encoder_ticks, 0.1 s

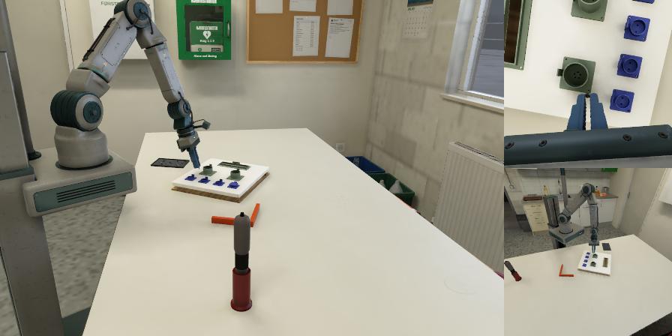R joints -26 39 -19 129 -11 6 70, 473 19 72, 18 -19 -96, -73 -68 0, 6. Torso joints 546. Base. Camera -253 -1186 569, 60 72 -34, 77 -64 2
1748,2487,1828,3521,1919,2112,2844,6,546,0,0,2048

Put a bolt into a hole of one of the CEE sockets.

1729,2510,1808,3522,1922,2086,2854,0,546,0,0,2048
